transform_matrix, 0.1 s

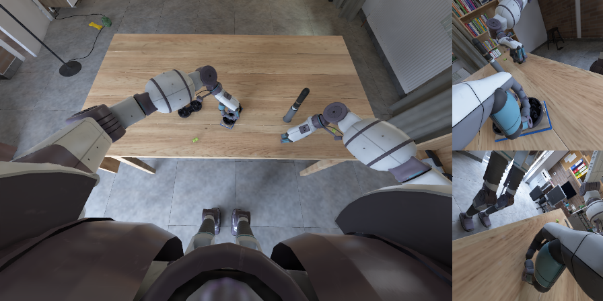R 485 -303 769, 27 12 -95, -42 91 -1, 0, tips 24 45 133, 28 68 136, 9 55 81. L 581 8 791, -10 -3 -99, 20 98 -5, 0, tips 24 -50 133, 29 -63 134, 9 -56 80. Base. Camera 108 3 1504, 36 2 -93, 6 -100 0
right matrix: -0.864 -0.424 0.273 0.485 -0.407 0.906 0.119 -0.303 -0.298 -0.008 -0.955 0.769; gripper: 0.000; thumb: 0.024 0.045 0.133; index: 0.028 0.068 0.136; middle: 0.009 0.055 0.081
left matrix: -0.974 0.205 -0.100 0.581 0.209 0.977 -0.032 0.008 0.092 -0.052 -0.994 0.791; gripper: 0.000; thumb: 0.024 -0.050 0.133; index: 0.029 -0.063 0.134; middle: 0.009 -0.056 0.080
base: 0.000 0.000 0.000

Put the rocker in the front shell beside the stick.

right matrix: -0.863 -0.424 0.273 0.485 -0.407 0.906 0.120 -0.303 -0.298 -0.008 -0.954 0.775; thumb: 0.024 0.049 0.131; index: 0.028 0.065 0.134
left matrix: -0.974 0.205 -0.100 0.581 0.209 0.977 -0.032 0.008 0.091 -0.052 -0.994 0.790; thumb: 0.026 -0.062 0.127; index: 0.030 -0.053 0.128
